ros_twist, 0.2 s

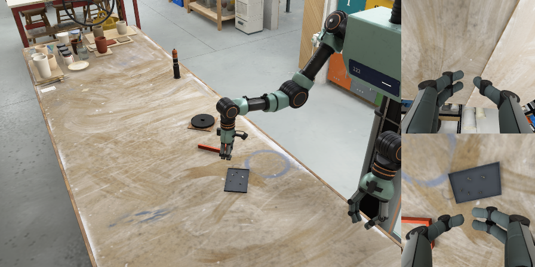R 583 -258 110, 0 -1 -100, 73 69 -1, 12, tips 0 -15 129, 12 14 131, -12 13 130. L 500 364 255, 36 10 -93, -18 98 3, 17, tips 0 18 146, 12 -16 146, -12 -16 146. Base. Camera 1215 847 1108, -35 -75 -57, -89 46 -6

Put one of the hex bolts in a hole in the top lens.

right_twist: {linear: {x: 0.002, y: -0.002, z: 0.000}, angular: {x: 0.00, y: 0.00, z: 0.00}}
right_gripper: {position: 0.012}
right_thumb: {thumb_x: 0.000, thumb_y: 0.000, thumb_z: 0.000}
right_index: {index_x: 0.000, index_y: 0.000, index_z: 0.000}
right_middle: {middle_x: 0.000, middle_y: 0.000, middle_z: 0.000}
left_twist: {linear: {x: 0.000, y: 0.000, z: 0.000}, angular: {x: 0.00, y: 0.00, z: 0.00}}
left_gripper: {position: 0.017}
left_thumb: {thumb_x: 0.000, thumb_y: 0.000, thumb_z: 0.000}
left_index: {index_x: 0.000, index_y: 0.000, index_z: 0.000}
left_middle: {middle_x: 0.000, middle_y: 0.000, middle_z: 0.000}
cmd_vel: {linear: {x: 0.000, y: 0.161}, angular: {z: 0.00}}
